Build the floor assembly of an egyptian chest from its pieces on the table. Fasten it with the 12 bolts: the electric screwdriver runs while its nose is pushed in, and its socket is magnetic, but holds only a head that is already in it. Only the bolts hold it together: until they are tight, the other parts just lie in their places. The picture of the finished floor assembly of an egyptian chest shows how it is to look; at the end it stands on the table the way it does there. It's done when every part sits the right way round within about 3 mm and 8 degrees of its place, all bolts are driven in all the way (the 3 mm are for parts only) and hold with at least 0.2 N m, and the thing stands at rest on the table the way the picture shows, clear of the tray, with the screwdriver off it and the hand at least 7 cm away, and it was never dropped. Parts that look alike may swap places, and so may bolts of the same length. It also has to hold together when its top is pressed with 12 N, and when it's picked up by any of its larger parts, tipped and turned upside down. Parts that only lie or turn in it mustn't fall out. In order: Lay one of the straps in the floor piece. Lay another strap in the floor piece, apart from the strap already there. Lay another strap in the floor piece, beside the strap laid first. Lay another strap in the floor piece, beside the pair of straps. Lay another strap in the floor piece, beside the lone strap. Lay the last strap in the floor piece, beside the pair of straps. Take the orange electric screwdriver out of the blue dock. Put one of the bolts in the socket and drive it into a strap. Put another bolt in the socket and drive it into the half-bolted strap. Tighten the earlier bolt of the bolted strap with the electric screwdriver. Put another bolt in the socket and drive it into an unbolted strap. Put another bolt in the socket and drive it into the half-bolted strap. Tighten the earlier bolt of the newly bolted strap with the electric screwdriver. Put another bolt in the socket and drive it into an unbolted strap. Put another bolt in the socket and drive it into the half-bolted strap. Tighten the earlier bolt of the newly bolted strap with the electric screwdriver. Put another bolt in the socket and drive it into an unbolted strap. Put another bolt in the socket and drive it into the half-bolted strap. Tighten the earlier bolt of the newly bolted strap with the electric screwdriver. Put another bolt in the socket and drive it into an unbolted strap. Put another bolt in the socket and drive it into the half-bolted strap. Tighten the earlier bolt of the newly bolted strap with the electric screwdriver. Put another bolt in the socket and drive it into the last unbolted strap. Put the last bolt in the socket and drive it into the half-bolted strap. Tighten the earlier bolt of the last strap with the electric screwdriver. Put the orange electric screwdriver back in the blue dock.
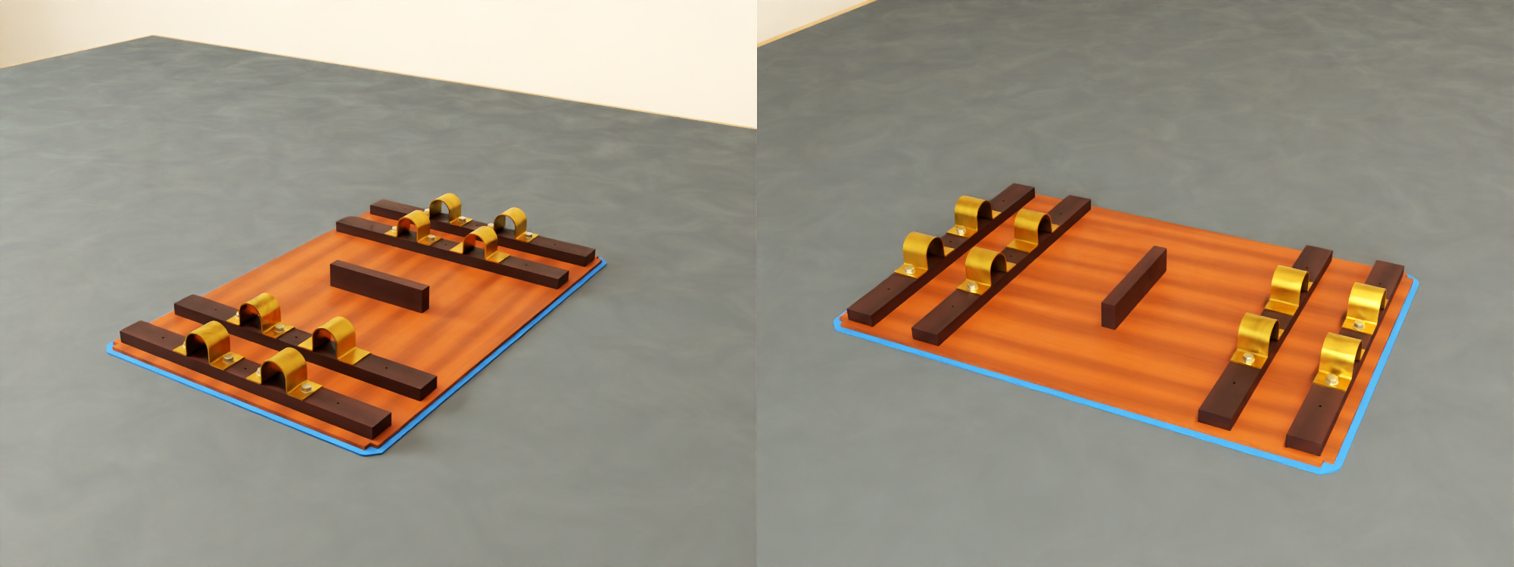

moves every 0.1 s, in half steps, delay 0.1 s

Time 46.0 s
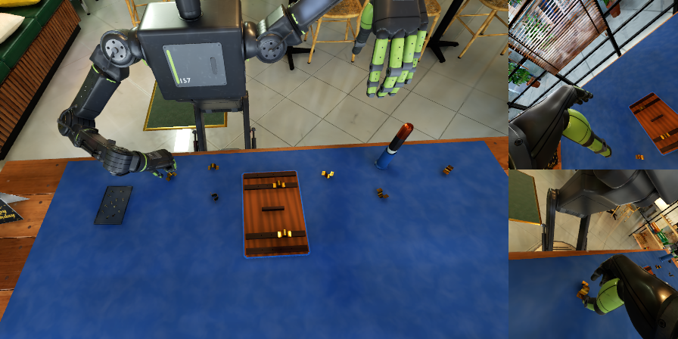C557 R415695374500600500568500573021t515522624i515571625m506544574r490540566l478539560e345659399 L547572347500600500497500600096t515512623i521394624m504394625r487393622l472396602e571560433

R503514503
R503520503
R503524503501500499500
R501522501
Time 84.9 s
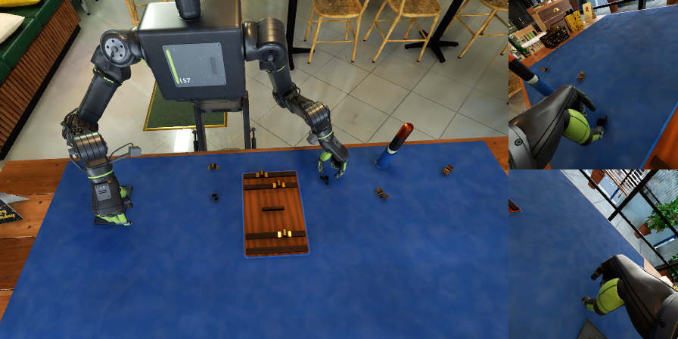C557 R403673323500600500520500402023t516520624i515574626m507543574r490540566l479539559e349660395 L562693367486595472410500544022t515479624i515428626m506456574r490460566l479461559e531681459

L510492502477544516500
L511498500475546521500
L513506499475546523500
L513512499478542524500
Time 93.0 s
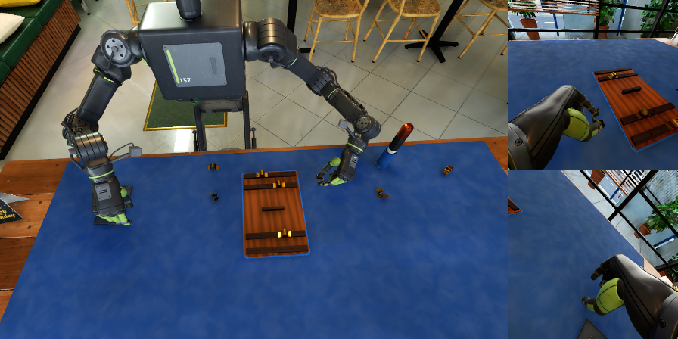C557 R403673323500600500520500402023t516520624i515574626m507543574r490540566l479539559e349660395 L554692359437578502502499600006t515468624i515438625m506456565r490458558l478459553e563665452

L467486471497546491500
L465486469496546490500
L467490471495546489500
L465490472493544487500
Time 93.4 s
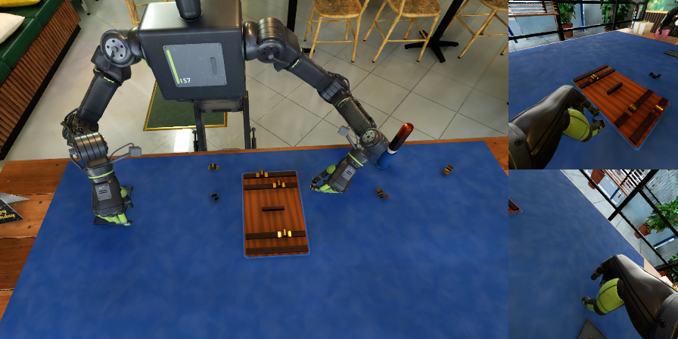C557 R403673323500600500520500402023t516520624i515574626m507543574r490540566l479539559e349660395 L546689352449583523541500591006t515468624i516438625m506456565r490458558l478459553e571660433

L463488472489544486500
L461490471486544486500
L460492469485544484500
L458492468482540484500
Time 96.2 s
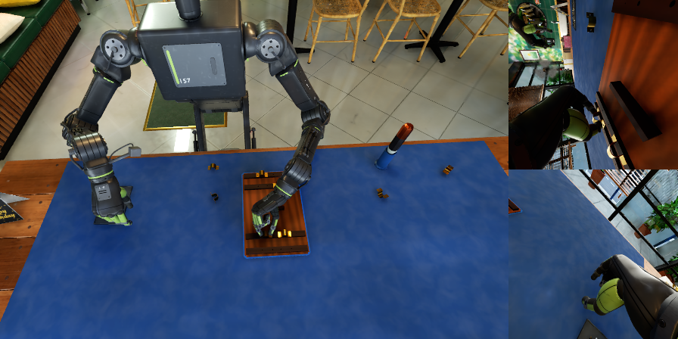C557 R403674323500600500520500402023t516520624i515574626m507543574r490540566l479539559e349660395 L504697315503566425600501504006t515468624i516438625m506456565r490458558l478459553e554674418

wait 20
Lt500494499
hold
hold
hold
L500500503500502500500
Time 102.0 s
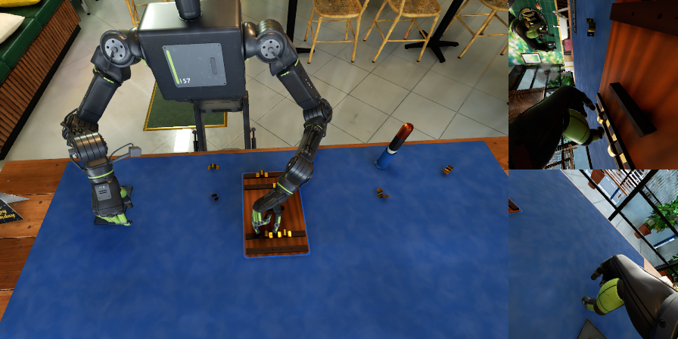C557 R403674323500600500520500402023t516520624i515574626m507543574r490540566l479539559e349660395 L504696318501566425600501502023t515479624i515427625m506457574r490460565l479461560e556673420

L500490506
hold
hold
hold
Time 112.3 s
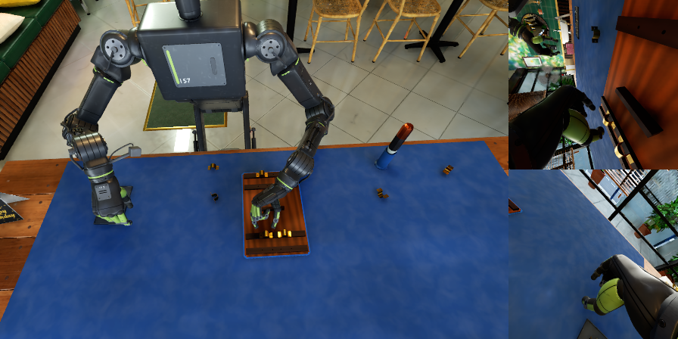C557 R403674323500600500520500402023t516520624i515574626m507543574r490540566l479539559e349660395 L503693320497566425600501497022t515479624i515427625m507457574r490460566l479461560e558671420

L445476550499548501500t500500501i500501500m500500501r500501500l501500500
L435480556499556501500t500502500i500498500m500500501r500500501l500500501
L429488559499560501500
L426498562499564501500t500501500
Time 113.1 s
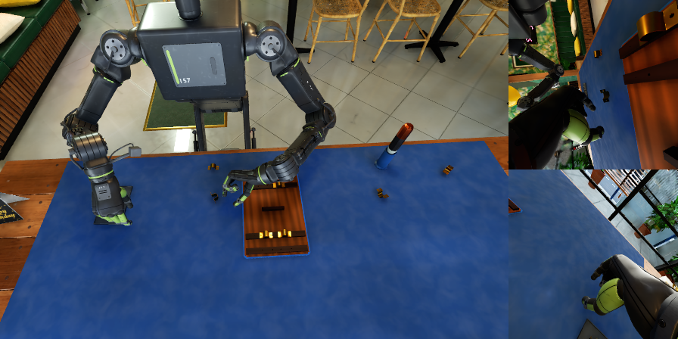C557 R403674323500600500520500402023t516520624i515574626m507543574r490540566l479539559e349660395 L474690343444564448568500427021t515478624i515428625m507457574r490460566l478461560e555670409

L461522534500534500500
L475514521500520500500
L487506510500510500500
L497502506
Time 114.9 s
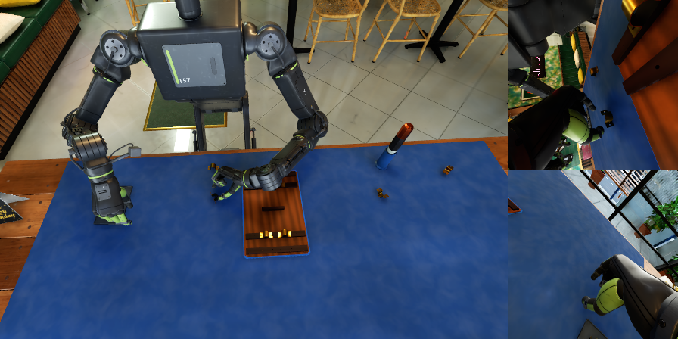C557 R403674323500600500520500402023t516520624i515574626m507543574r490540566l479539559e349660395 L463696352431563465545500411021t515478624i515428625m507457574r490460566l478461560e549672404

L496514501
L494520503501498501500
L493522501
L493522498
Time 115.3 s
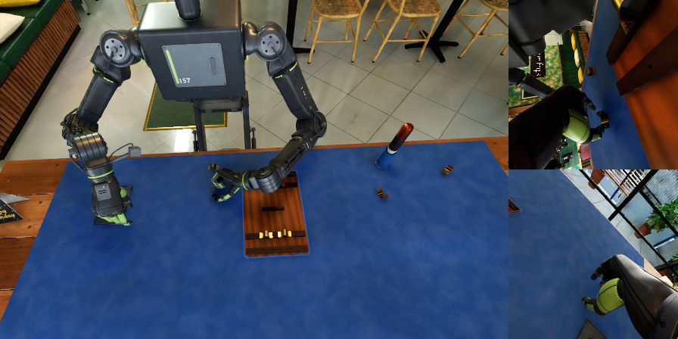C557 R403674323500600500520500402023t516520624i515574626m507543574r490540566l479539559e349660395 L462700352431563465546501411021t515478624i515428625m507457574r490460566l478461560e547673405

L494516497
L497508500
L499504501
hold
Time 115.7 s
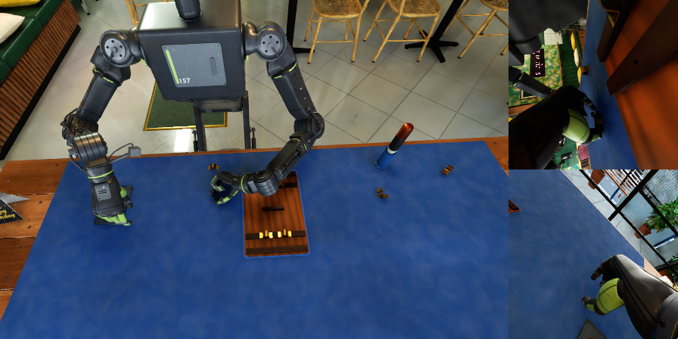C557 R403674323500600500520500402023t516520624i515574626m507543574r490540566l479539559e349660395 L461703351431563465546501411021t515478624i515428625m507457574r490460566l478461560e546674405

hold
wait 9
Lt500495500i500510500
hold
Lt500495500i500505500
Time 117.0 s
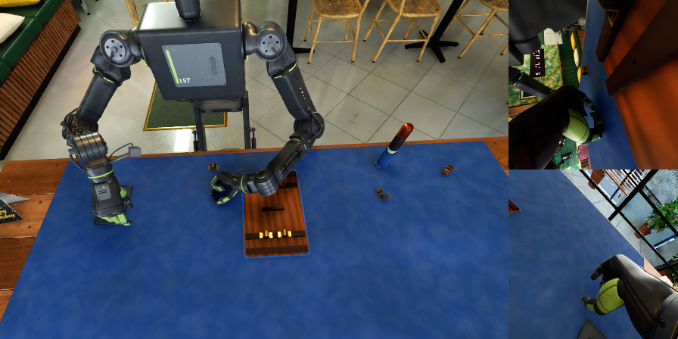C557 R403674323500600500520500402023t516520624i515574626m507543574r490540566l479539559e349660395 L461703351431563465546501411019t515477624i515430625m507457574r490460566l478461560e546674405

Lt500495500i500503500
Lt500496500i500501500
Lt500499500
Lt501495499i501506499m500500499r500500499l500500499
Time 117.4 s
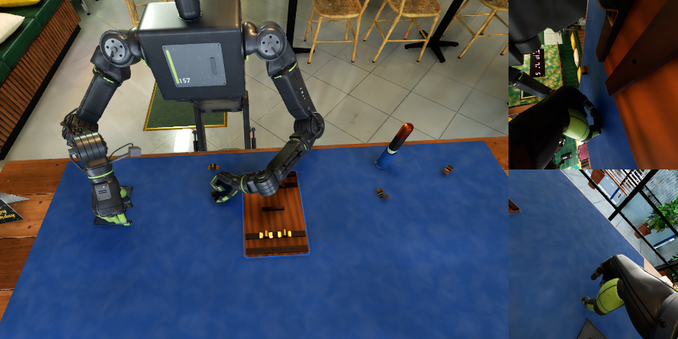C557 R403674323500600500520500402023t516520624i515574626m507543574r490540566l479539559e349660395 L461703351431563465546501411009t515471624i515437626m507457574r490460566l478461560e546674405

Lt501494498i501507498m500500497r500500497l501500497
Li501507498
Lt500494498m500500497r500500497l501500497
Lt500494499m500500497r500500497l500500498
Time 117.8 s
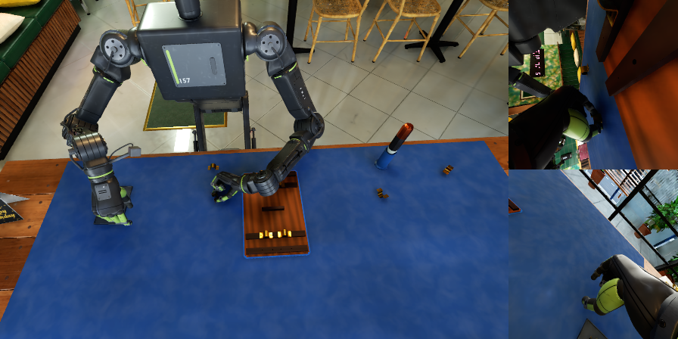C557 R403674323500600500520500402023t516520624i515574626m507543574r490540566l479539559e349660395 L461703351431563465546501411007t515470624i516440625m507457571r490460563l479461557e546674405

Lm500500497l500500498
Lm500500497r500499497l500499498
Lm500500497
Ll500499499
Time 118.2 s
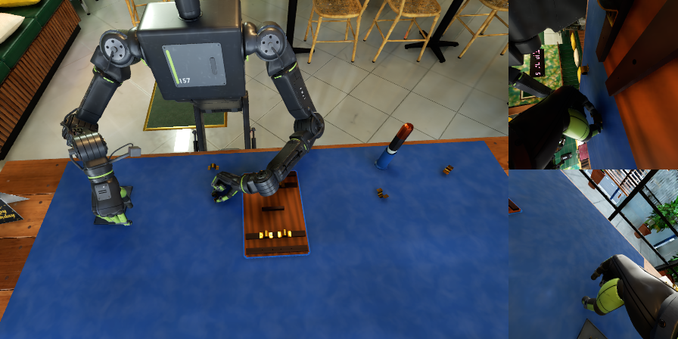C557 R403674323500600500520500402023t516520624i515574626m507543574r490540566l479539559e349660395 L461703351431563465546501411007t515470624i516440625m507457567r490459559l479460554e546674405

Lm500499498r499499499l500499499
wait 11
L501492501
L501486501500498500500
L504476502502496496500
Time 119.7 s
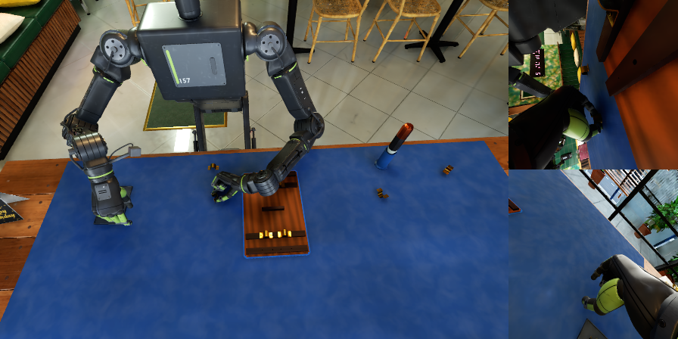C557 R403674323500600500520500402023t516520624i515574626m507543574r490540566l479539559e349660395 L461702351431563465546501411007t515470624i516440625m507455565r490458559l478459553e546674405

L508468503504492490500
L515460505510488485500
L521458505513482479500
L525460506519476474500
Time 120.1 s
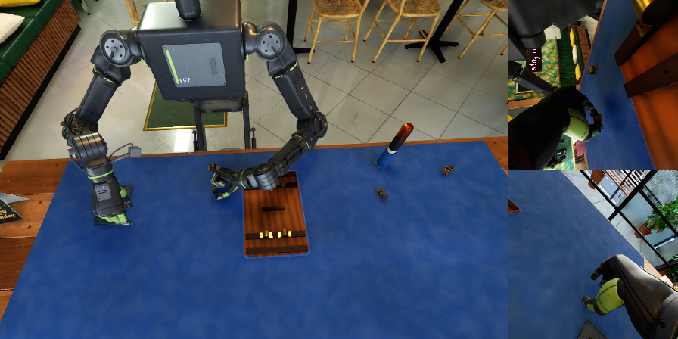C557 R403674323500600500520500402023t516520624i515574626m507543574r490540566l479539559e349660395 L464695352440571464553502415007t515470624i516440625m507455565r490458559l478459553e550671402

L531466509523472469500
L531474509525472468500t501494499
L532478508526472470500
L531482506529470472500
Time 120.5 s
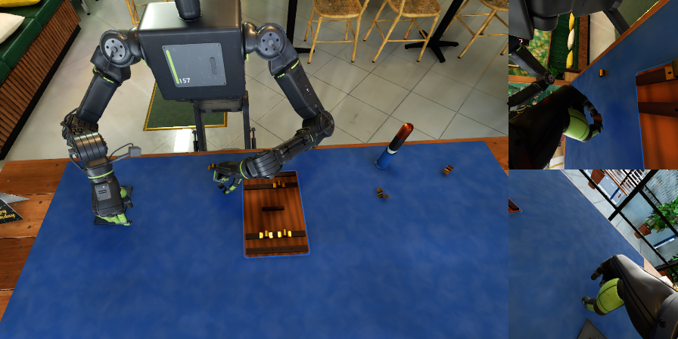C557 R403674323500600500520500402023t516520624i515574626m507543574r490540566l479539559e349660395 L470690353462586466567501426007t515470624i516440625m507455565r490458559l478459553e552667399

L532484505530470474500
L534488504532472473500
L534490504533472474500
L532494505534470478500e498492486
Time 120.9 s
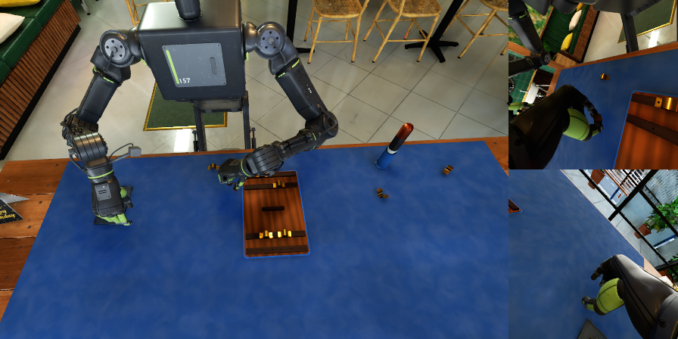C557 R403674323500600500520500402023t516520624i515574626m507543574r490540566l479539559e349660395 L479687355489598485583500445007t515470625i516440625m507455565r490458559l478459553e554662393

L534496504534470481500
L534498504536472483500
L537500504537472484500t501493498
L538504502539470485500
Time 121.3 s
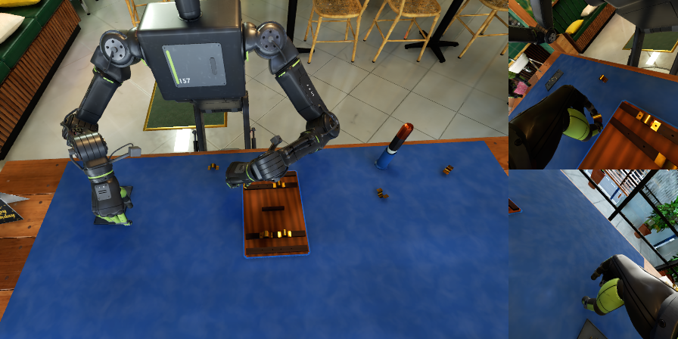C557 R403674323500600500520500402023t516520624i515574626m507543574r490540566l479539559e349660395 L487687356504599511593500464007t515470625i516440625m507455565r490458559l478459553e554661391

L538506502538470488500
L537510504538472491500e516488502
L537516504538472491500e520484503
L535524502537472492500
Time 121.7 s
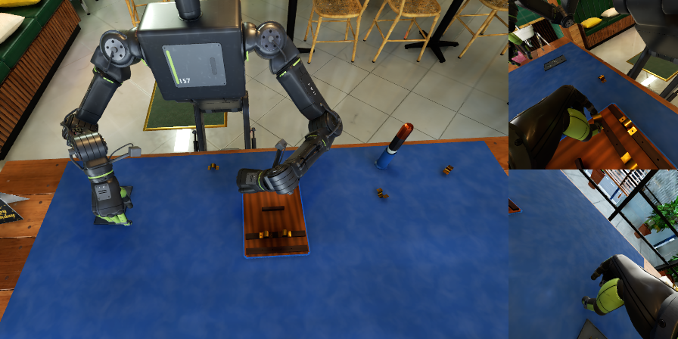C557 R403674323500600500520500402023t516520624i515574626m507543574r490540566l479539559e349660395 L494688358507593537599500483007t515469624i516439625m507455565r490458559l478459553e556659392

L532528502533476497500
L527528502526482498500
L520526503518486499500
L508520503510492499500
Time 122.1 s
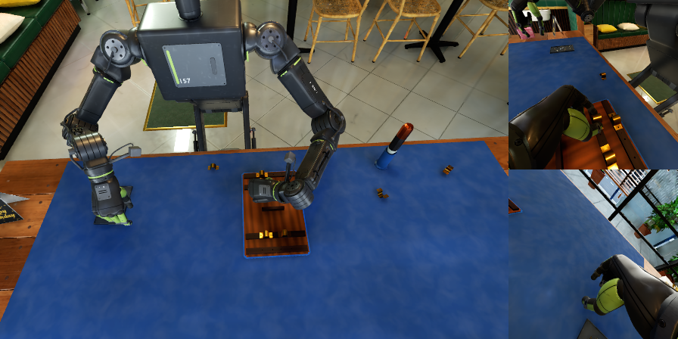C557 R403673323500600500520500402023t516520624i515574626m507543574r490540566l479539559e349660395 L501694358501580560600498501007t515469624i516439625m507455565r490458559l478459553e558659393

L504510502
L500504500
L499502501
L499500501500500500500
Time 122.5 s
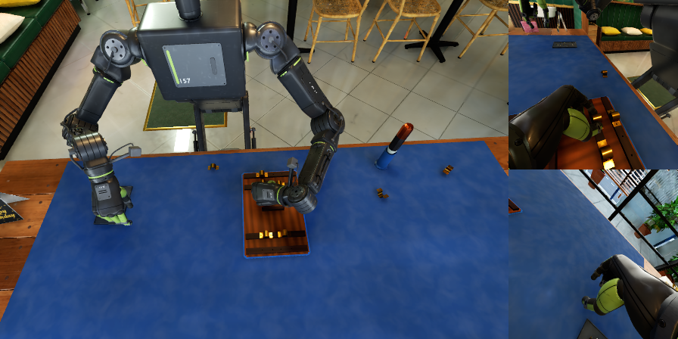C557 R403674323500600500520500402023t516520624i515574626m507543574r490540566l479539559e349660395 L503697359499577563600498504007t515469624i516439625m507455565r490458559l478459553e557660394

hold
hold
hold
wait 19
L501502501
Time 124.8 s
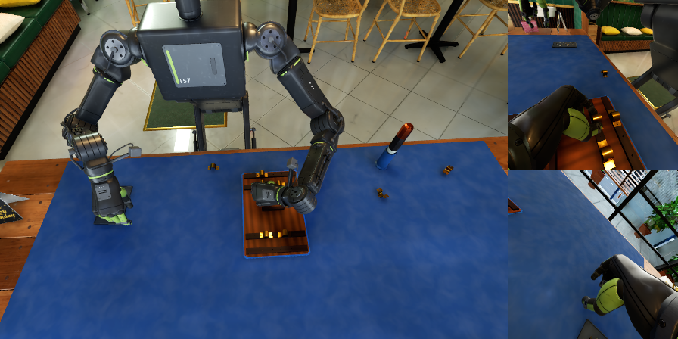C557 R403674323500600500520500402023t516520624i515574626m507543574r490540566l479539559e349660395 L502697359499577563600498504007t515469624i516439625m507455565r490458559l478459553e557660394

L501504501
L500506503
L499508501
L499508501
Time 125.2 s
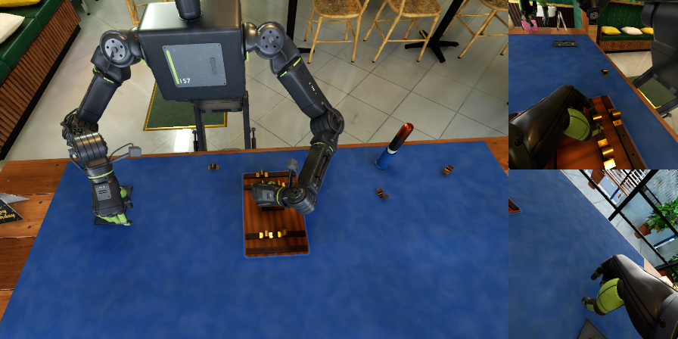C557 R403674323500600500520500402023t516520624i515574626m507543574r490540566l479539559e349660395 L503699359499577563600497504007t515469624i516439625m507455565r490458559l478459553e557660394

hold
L500502503
hold
hold
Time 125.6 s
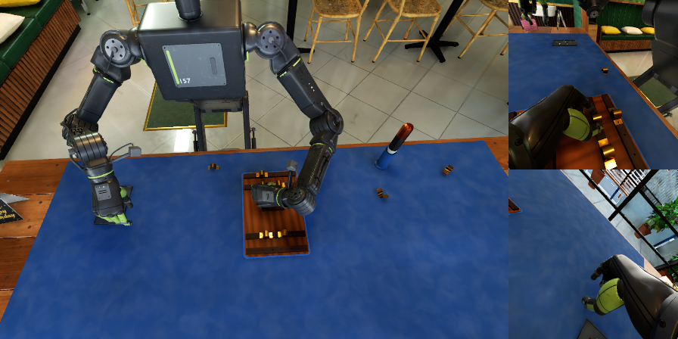C557 R403674323500600500520500402023t516520624i515574626m507543574r490540566l479539559e349660395 L503700359499577563600497504005t516468624i516440625m507456565r490458558l478459553e557660394

Lt500496499
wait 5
Lt500498499i500503499
Lt500499500i500501500
Lt500502500i500498500
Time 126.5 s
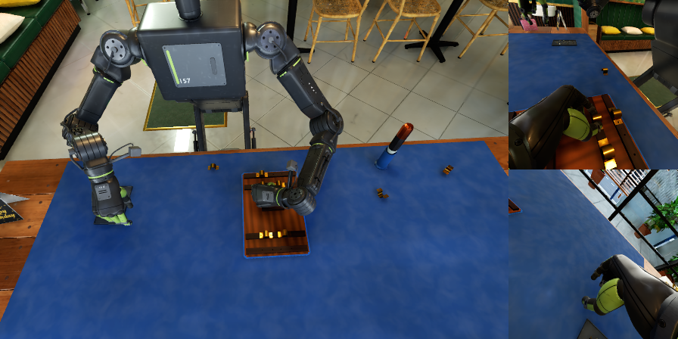C557 R403674323500600500520500402023t516520624i515574626m507543574r490540566l479539559e349660395 L503700359499577563600498504005t516468624i516440625m507456565r489458558l479459553e557660394

Lt500504500i500496500
Lt500509500i500490500m500500502r500500502l500501501
Lt500509500i500489500m500501505r500501504l500501504
Lm500500506r500501505l500501504
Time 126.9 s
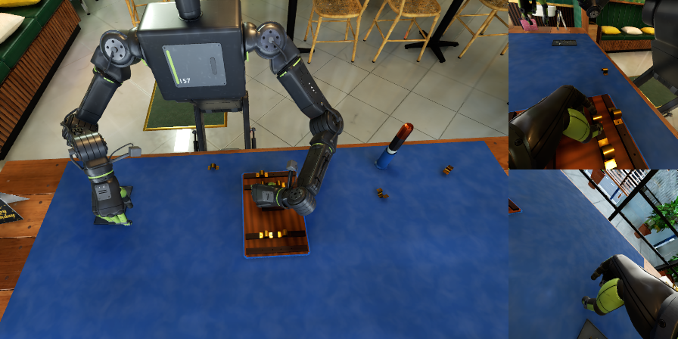C557 R403674323500600500520500402023t516520624i515574626m507543574r490540566l479539559e349660395 L503700359499577563600497504012t515473624i516436625m507456566r489458559l479459553e557660394

Li499496500m499500505r501501505l500501504
Lm499500504l500501503
hold
Lr500500501
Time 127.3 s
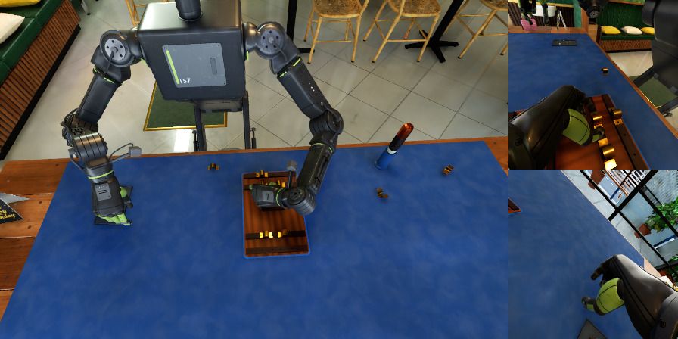C557 R403674323500600500520500402023t516520624i515574626m507543574r490540566l479539559e349660395 L503700359499577563600497504022t515479624i515427625m506456573r490460565l479461559e557660394

L501496501
L501494501
L500492500m500500501
L499488499
L500478494
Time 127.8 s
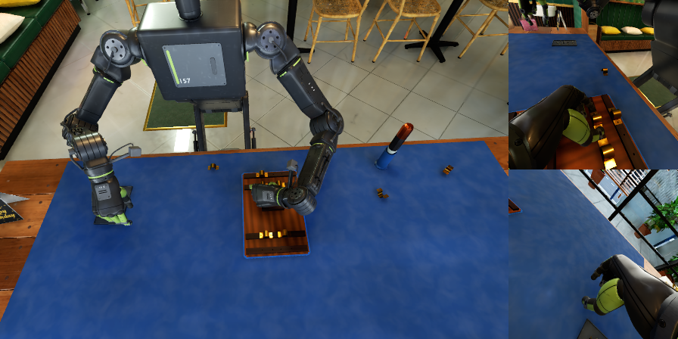C557 R403673323500600500520500402023t516520624i515574626m507543574r490540566l479539559e349660395 L503699359499577563600497504023t515479624i515427625m506457574r490460566l479461559e557660394

L500474492
L502478493
L502484496
L500490497
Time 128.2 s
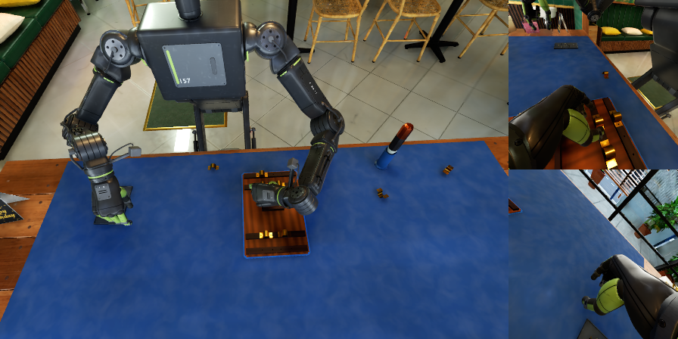C557 R403674323500600500520500402023t516520624i515574626m507543574r490540566l479539559e349660395 L503695357499577563600498504023t515479624i515427625m506457574r490460566l479461559e557659392

hold
hold
hold
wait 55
Le490510501
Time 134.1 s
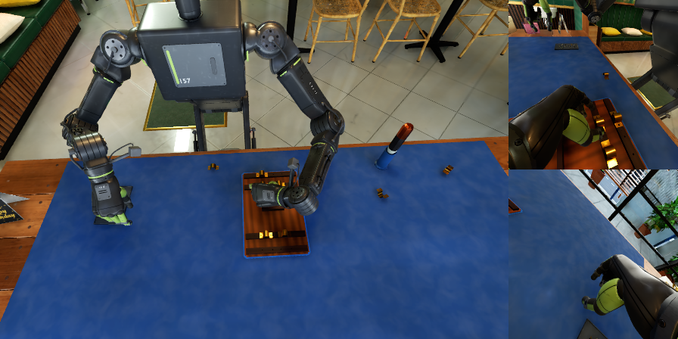C557 R403674323500600500520500402023t516520624i515574626m507543574r490540566l479539559e349660395 L503694356499577563600497504023t515479624i515427625m506457574r490460566l479461559e557659392

Le480522505
Le473528506
Le477524505
hold
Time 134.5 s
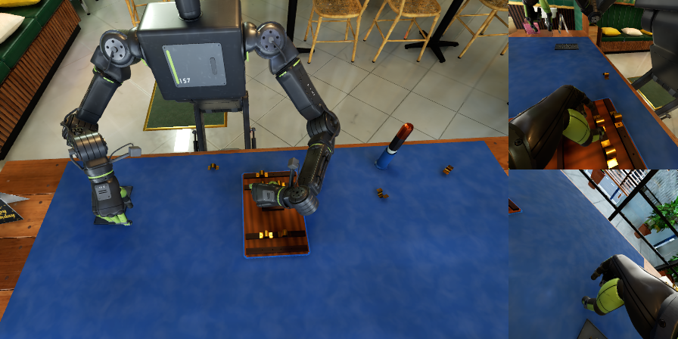C557 R403673323500600500520500402023t516520624i515574626m507543574r490540566l479539559e349660395 L503694356499577563600498504023t515479624i515427625m506457574r490460566l479461559e553662393

hold
hold
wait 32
L503496503i500499500
L513494502497494500500t500496500i500504500m500500499r500500499l500500499
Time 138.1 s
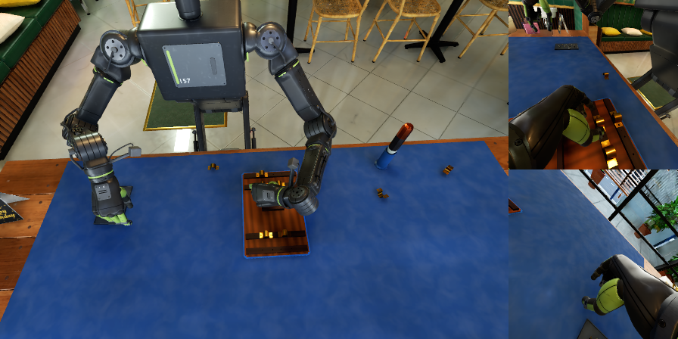C557 R403674323500600500520500402023t516520624i515574626m507543574r490540566l479539559e349660395 L503694356499577563600498504023t515479624i515427625m506457574r490460566l479461559e552664393

L527490499493486498500t500495500m500500497r500500497l501500497e535484519
L547486497487474498500t500495500i501505500e564466536
L565482496483464497500t500496500i500504500m500500497r500500497l501500497
L585480496478456494500t500496499i500505499m500500497r500500497
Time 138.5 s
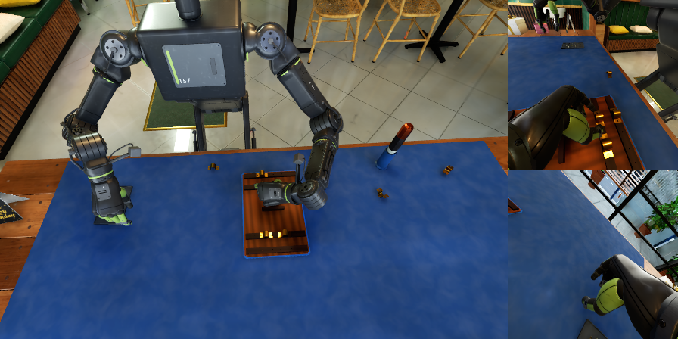C557 R403674323500600500520500402023t516520624i515574626m507543574r490540566l479539559e349660395 L508692356494580559599497515016t515475624i515430625m506457572r490460563l479461557e560660398

L595480498476450492500m500500497r500500497l500499498
L600482498476446490500t500496499i500504499m500500497r500499498e572440599
L599486497476446487500t500499500i500502500m500499498r500499498
L595488495478448485500t500498500i500502500m500499498l500499499
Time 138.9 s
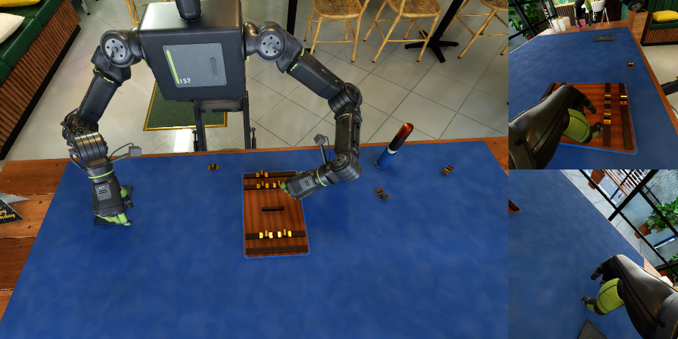C557 R403673323500600500520500402023t516520624i515574626m507543574r490540566l479539559e349660395 L530689354480591536584497555009t516470623i516436624m506457567r490459560l479460554e579646422

L592490495479450484500t500498500i500502500r499499499
L591492494481450480500r499499499e517460575
L592496495484446477500t500498500i500502500e501494571
L593500497486444477500t500498500i500502500
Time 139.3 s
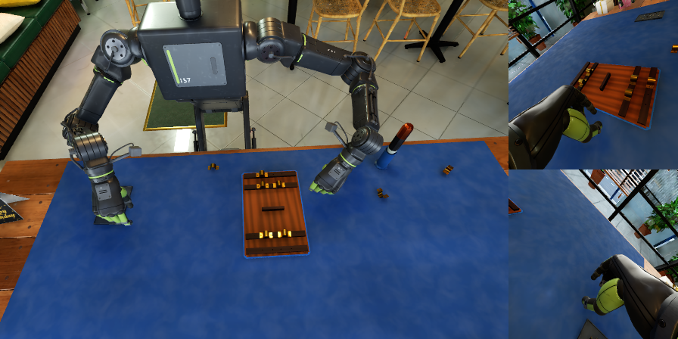C557 R403673323500600500520500402023t516520624i515574626m507543574r490540566l479539559e349660395 L548687351481597517560498580007t516468623i516437624m506456566r490458559l479459553e584637435

L595502495489444474500t500498500i500502500
L594502494491446473500t500498500i500503500
L595508492494444473500t499505501i499497501m500500505r500501504l500501504
L594510491498444472500
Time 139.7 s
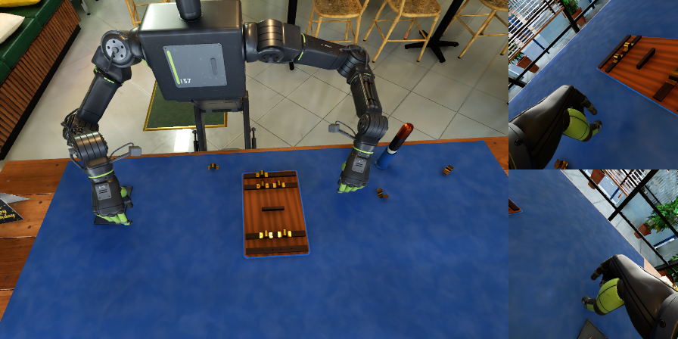C557 R403673323500600500520500402023t516520624i515574626m507543574r490540566l479539559e349661394 L569688349495600503523499597004t516466623i516439624m506456566r490458559l479459553e582639446

L592512490499444470500m500500504
L587516489501448472500m500500502r500500502l500500502
L579520491503452475500m500500502r500500502l500500502
L562522493503462480500m500500502r500500502
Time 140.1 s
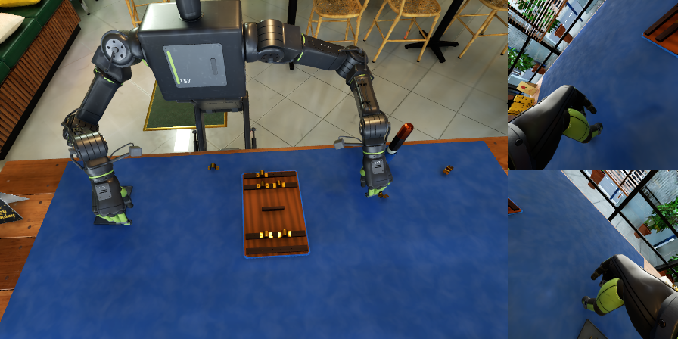C557 R403673323500600500520500402023t516520624i515574626m507543574r490540566l479539559e349661394 L590690347514599503483499598011t515471624i515435625m506456571r490459563l478460557e582639445

L544520497503474486500m500500502r500500502
L523516501503484492500m500500502l500501501
L508510500m500500502r500501501
L501504501500498497500l501501501
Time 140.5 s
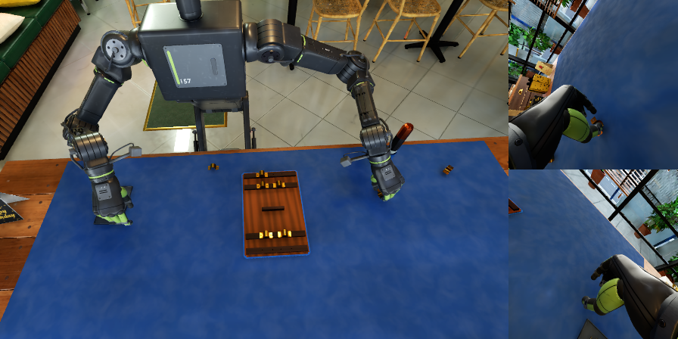C557 R403673323500600500520500402023t516520624i515574626m507543574r490540566l479539559e349661394 L601695346523597510462500593011t515472624i515435625m506457573r490459566l478461559e582641440

L499502501
hold
L499498501
hold
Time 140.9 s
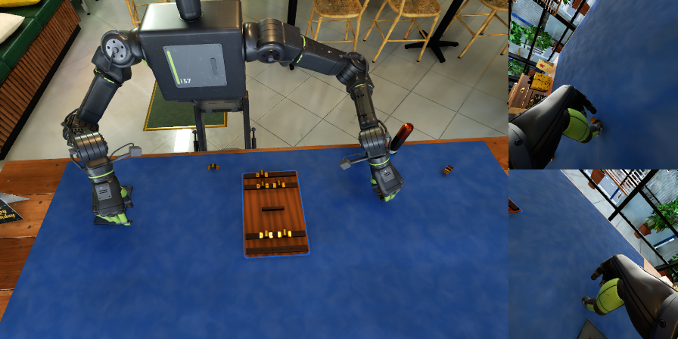C557 R403673323500600500520500402023t516520624i515574626m507543574r490540566l479539559e349661394 L601696346524597510462500592011t515472624i515435625m506457574r490460566l479461560e582642440

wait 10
L499500501
L500504503
L498510504
L498516504
L500518503
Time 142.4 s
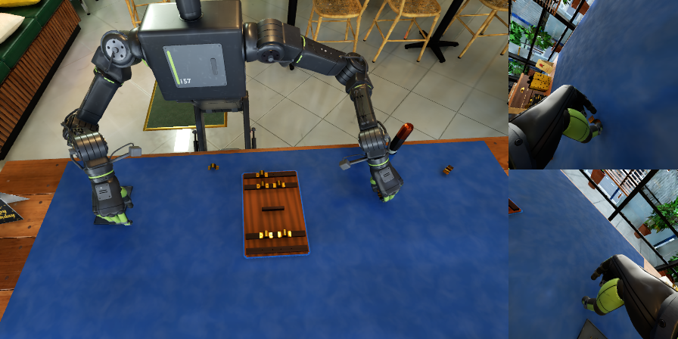C557 R403673323500600500520500402023t516520624i515574626m507543574r490540566l479539559e349661394 L602698347524596510462500592011t515472624i515435625m506457574r490460566l479461560e581643440

L500516503
L503510506500498500500
L506506506
L508502506
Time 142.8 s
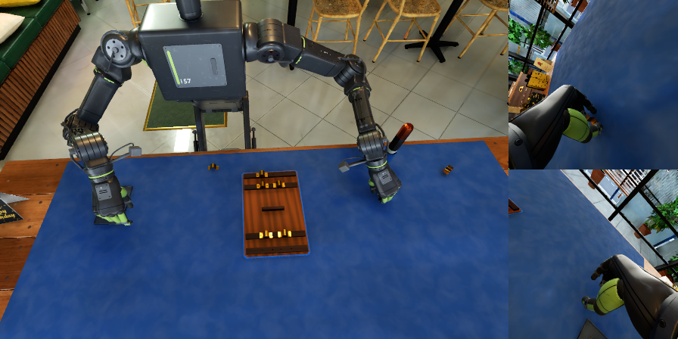C557 R403673323500600500520500402023t516520624i515574626m507543574r490540566l479539559e349661394 L602701347524597510461500592011t515472624i515435625m506457574r490460566l479461560e581644440

L511498506
L511492506
L511490506
L511490506
